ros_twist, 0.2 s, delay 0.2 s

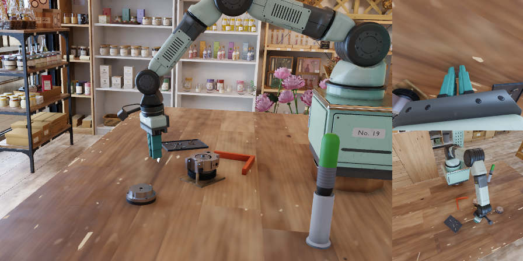R 559 -19 33, -7 -5 -100, 56 -83 0, 11. Camera 312 1167 430, 10 -96 -26, -99 -11 3

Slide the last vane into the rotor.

twist: {linear: {x: 0.014, y: 0.006, z: -0.012}, angular: {x: -0.26, y: 0.36, z: 0.09}}
gripper: {position: 0.009}
